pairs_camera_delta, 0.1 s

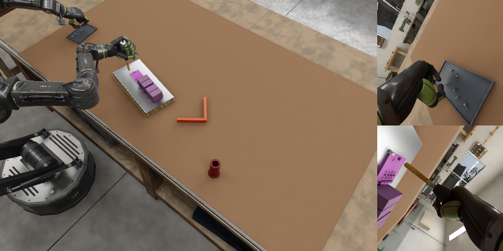R -222 -316 1300, 96 28 -5, 25 -75 61, 0, tips 36 65 102, 20 36 70, 6 35 70, -9 30 66, -21 29 63. L -601 -555 1651, -6 36 93, -87 44 -23, 1, tips 18 -35 106, 18 -58 108, 6 -44 74, -10 -40 66, -21 -39 59. Base. Camera 1863, 0 -54 -84

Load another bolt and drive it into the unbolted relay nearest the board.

R: position x=+1 y=-11 z=-18 rotation rx=+0.1 ry=-0.3 rz=+0.2 thumb thumb_x=-2 thumb_y=+4 thumb_z=-3 index index_x=+2 index_y=+8 index_z=-15 middle middle_x=+0 middle_y=+8 middle_z=-12 ring ring_x=-1 ring_y=+10 ring_z=-14 little little_x=+1 little_y=+10 little_z=-13 | L: position x=+0 y=+0 z=+0 grip=-1 thumb thumb_x=+0 thumb_y=+0 thumb_z=+1 index index_x=+0 index_y=+0 index_z=+0 middle middle_x=+0 middle_y=+0 middle_z=+0 ring ring_x=+0 ring_y=+0 ring_z=+0 little little_x=+0 little_y=+0 little_z=+0 | base forward=+0 left=+0 turn_left=+0.0
